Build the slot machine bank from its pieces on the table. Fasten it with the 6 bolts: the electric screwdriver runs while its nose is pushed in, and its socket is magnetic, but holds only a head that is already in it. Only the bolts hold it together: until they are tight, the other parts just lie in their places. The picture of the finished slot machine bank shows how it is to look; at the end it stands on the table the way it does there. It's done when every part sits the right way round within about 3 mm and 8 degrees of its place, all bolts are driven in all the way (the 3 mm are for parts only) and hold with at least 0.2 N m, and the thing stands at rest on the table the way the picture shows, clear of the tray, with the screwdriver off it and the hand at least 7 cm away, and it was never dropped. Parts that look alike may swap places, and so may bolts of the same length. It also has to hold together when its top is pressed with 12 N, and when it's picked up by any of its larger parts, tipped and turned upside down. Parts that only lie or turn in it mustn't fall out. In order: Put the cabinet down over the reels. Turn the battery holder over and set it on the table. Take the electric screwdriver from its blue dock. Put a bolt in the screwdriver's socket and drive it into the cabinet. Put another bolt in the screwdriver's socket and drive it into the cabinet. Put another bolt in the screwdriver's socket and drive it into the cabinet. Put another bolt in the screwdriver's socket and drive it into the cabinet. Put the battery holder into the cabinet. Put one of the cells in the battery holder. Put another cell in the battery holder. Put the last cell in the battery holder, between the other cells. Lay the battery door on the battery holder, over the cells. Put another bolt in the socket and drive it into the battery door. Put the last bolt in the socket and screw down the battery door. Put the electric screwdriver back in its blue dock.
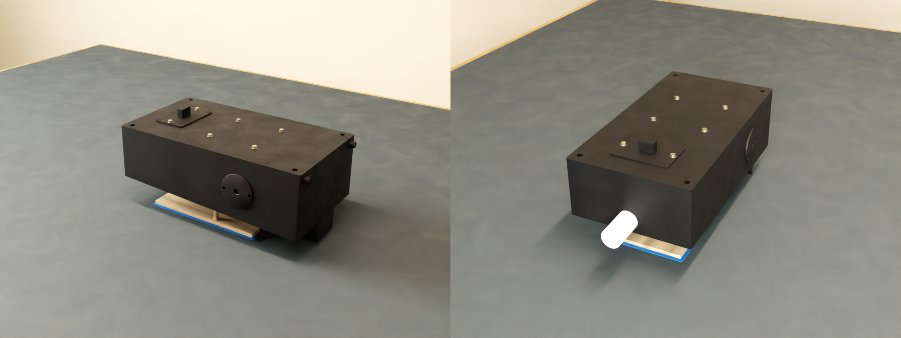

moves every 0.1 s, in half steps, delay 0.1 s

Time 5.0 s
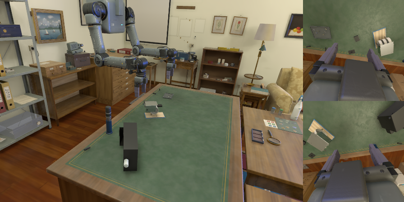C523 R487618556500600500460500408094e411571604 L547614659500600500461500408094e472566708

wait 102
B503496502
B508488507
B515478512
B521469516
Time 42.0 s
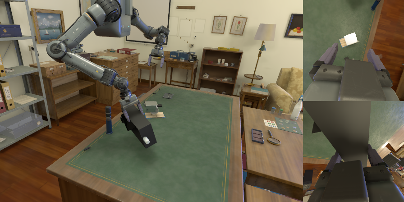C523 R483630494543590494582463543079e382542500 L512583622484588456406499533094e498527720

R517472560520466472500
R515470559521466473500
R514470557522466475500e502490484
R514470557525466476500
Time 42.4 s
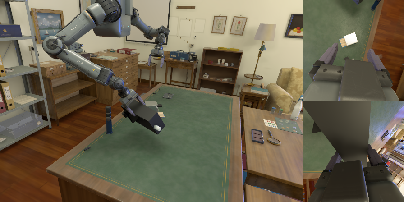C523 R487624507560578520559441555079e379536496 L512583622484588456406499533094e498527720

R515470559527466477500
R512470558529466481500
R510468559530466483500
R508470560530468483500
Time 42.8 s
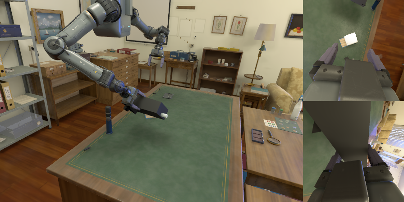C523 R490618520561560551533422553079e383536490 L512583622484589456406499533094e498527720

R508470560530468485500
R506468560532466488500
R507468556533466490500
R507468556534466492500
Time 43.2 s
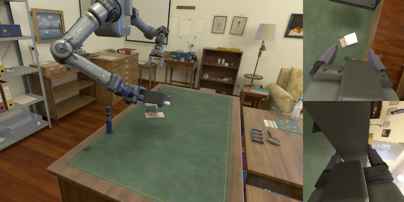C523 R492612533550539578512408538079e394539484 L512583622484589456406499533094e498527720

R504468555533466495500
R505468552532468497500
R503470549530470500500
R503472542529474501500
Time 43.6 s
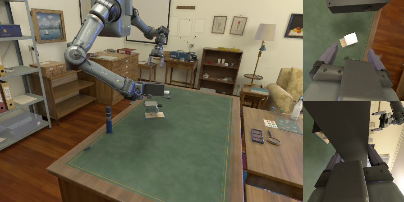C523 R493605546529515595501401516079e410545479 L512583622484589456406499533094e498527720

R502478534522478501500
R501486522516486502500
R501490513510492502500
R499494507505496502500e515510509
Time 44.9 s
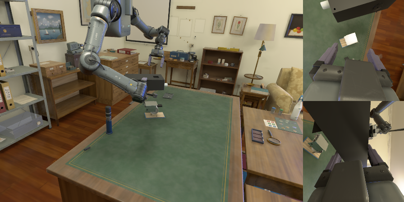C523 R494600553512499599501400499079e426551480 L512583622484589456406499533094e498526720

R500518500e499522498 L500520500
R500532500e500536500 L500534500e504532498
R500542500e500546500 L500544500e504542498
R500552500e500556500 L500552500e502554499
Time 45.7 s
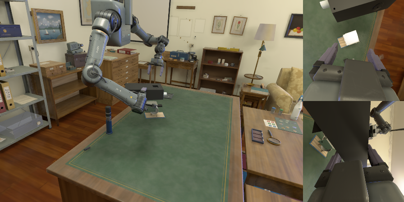C523 R494620553513499599501400499079e427567482 L511603622484589457406499534094e497543719

R503556501e488576483 L500556500e514566507
R503546501e484572478 L500546500e517560510
R502536499e483564477 L501538502e518550512
R502524499e483550477 L501526502e518538512
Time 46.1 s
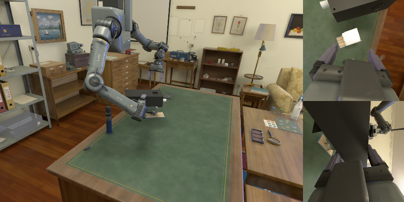C523 R494632554513500599501400499079e428578483 L512614622483589457406499534094e496555718

R500510500e484534478 L500510500e517524508
Re489520485
hold
hold
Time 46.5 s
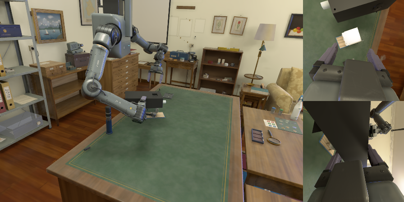C523 R494634553512499599501400499079e426585480 L512617622484589457406499533094e498561719

R502500499
hold
hold
hold
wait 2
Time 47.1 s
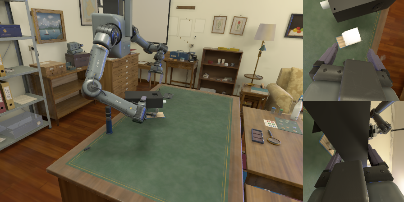C523 R494634553512499599501400499079e426585480 L512617622484589457406499533094e498561719

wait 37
R502498504
R506500515
R512502528
R517504540
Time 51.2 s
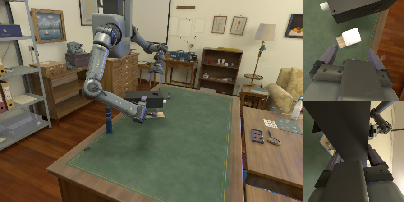C523 R495634555512499599501400499079e426585481 L512617622484589457406499533094e498561719

R523506549
R527506558
R530506565
R529508568
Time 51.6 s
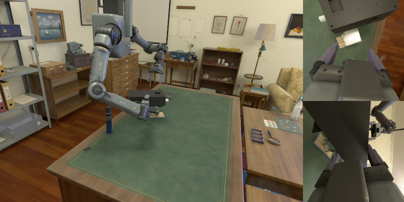C523 R500636567512499599501400499079e430590487 L512617622484589457406499533094e498561719

R530508565
R530508564
R529508562 L500500500
R526506554502500499500e522520541
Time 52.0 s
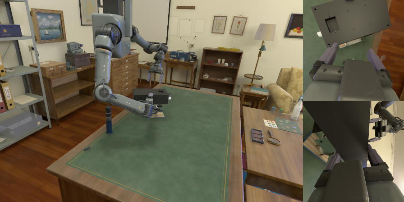C523 R507638582512499599501400499079e436596495 L512617622484589457406499533094e498561719

R519504544
R513504529
R507500517
R503500507
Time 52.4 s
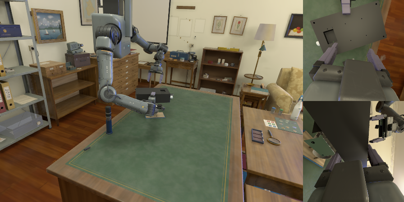C523 R511639591512499599500400499079e441599502 L512617622484589457406499533094e498561719

R502498506
hold
R501498502
hold
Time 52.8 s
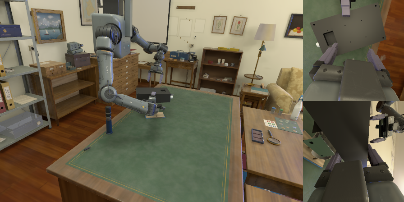C523 R511639592512499599500400499079e441600503 L512617622484589457406499533094e498561719

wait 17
R501508502
R501518502501498502500
R501528502
R503536501
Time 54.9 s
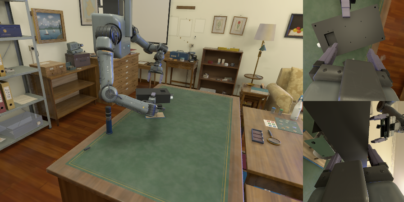C523 R511642592512499599501400499079e443600504 L511617622484589457406499533094e498561719

R501542502
R500544500
R500544500
R502544499
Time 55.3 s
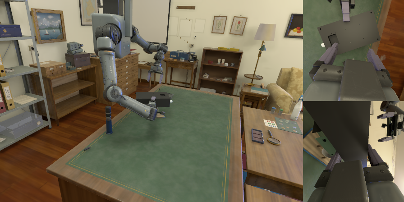C523 R512651592511499599501400499079e449600506 L512617622484589457406499533094e498561719

R503542501
R501538502
R503532501
R505524502
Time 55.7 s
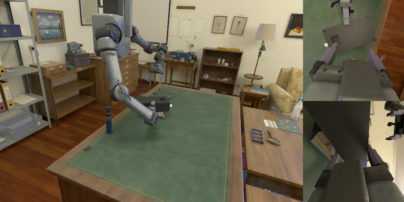C523 R512661592511499599501400499079e458599510 L512617622484589457406499533094e498561719

R505516502
R503512501
R502510499
R502506499
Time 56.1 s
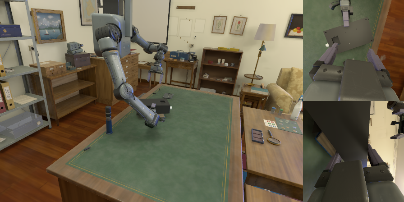C523 R513665592511499599501400499079e464599513 L512617622484589457406499533094e498561719

R503500501
hold
hold
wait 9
R498500501504498500500
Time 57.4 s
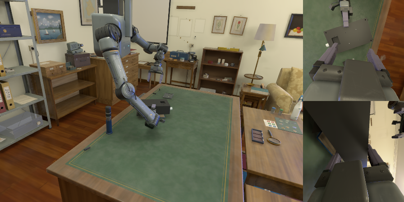C523 R513666592511499599501400499079e465598514 L512617622484589457406499533094e498561719

R498502501e521496517
R501504502
R501504502
R500502500
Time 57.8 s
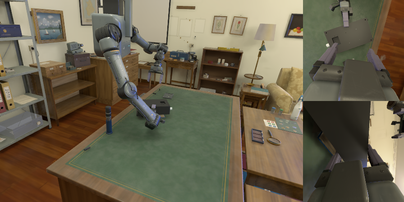C523 R513667592510498599501400498079e468598516 L512617622484589457406499533094e498561720

hold
hold
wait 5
R500502500498500501515
hold
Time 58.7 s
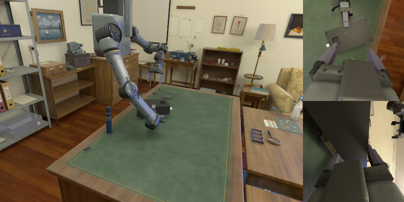C523 R513667592510498599500400498079e469597517 L512617622484589457406499533094e498561720

hold
hold
hold
hold
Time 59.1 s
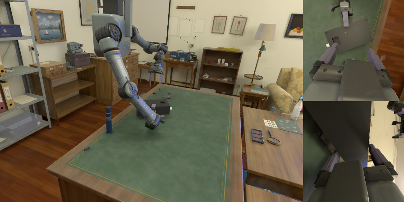C523 R513667592510498599501400498094e469598517 L512617622484589457406499533094e498561720

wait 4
R501500491
R497500473
R496500456
R495500448
R497500451
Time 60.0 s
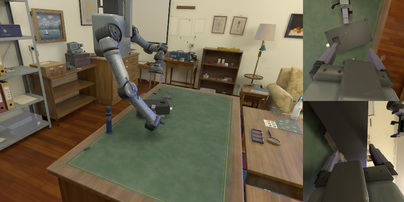C523 R512668587510498599501400498094e469597514 L512617622484589457406499533094e498561720

R497500462e508490488
R496500476
R499498487
R501500491
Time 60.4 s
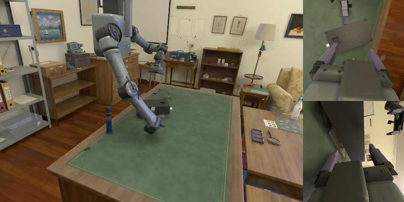C523 R511668578510498599501400498094e470595510 L512617622484589457406499533094e498561720

R499500494
hold
hold
R500502500
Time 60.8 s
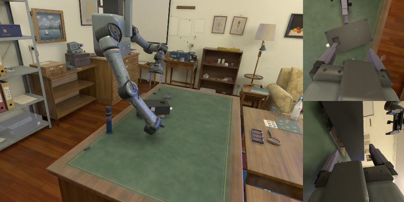C523 R511667577510498599501400498094e470595510 L512617622484589457406499533094e498561720

hold
hold
hold
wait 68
R500496500 L500498500
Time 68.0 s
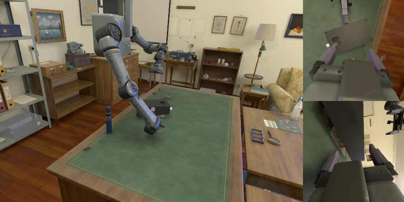C523 R511668577510498599501400498094e470595510 L512617622484589457406499533094e498561720

R500488500e500490500 L500490500e503484501
R500478500e503476503 L500478500e501472502
R503468501e503464503 L500468500e500466500
R500460500e501458502 L500460500e500460500
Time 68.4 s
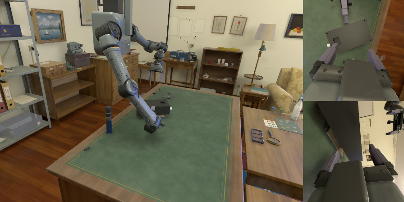C523 R512664577510498599501400498094e470592510 L512613622484589457406499533094e498557720

R497450499e501450502 L500452500e500450500
R500442500e501442502 L500444500e500442500
R501438502e501432502 L500438500e497436499
R500432500e502420499 L500432500e497430497
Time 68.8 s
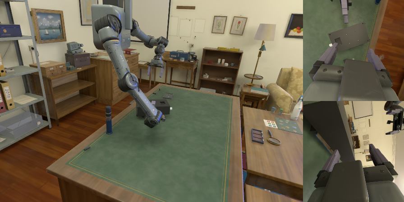C523 R512652577510498599501400498094e470583510 L512601622484589457406499533094e499547720

R498430501e502408499 L500430500e491426495
R499428503e504396498 L500430500e488424492
R497428503e503384497 L499430498e484422489
R496430502e502374495 L501434497e481422486
